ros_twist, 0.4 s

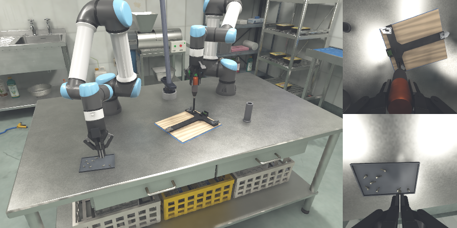R 570 -515 64, 30 2 -95, 15 99 7, 2. L 298 48 217, 0 0 -100, 0 -100 0, 35. Camera 1451 -522 700, -82 31 -48, 35 94 0

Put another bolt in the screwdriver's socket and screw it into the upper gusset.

right_twist: {linear: {x: -0.075, y: 0.137, z: 0.016}, angular: {x: 0.31, y: 0.51, z: -0.35}}
right_gripper: {position: 0.000}
left_twist: {linear: {x: 0.000, y: 0.000, z: -0.008}, angular: {x: 0.00, y: 0.00, z: 0.00}}
left_gripper: {position: 0.000}
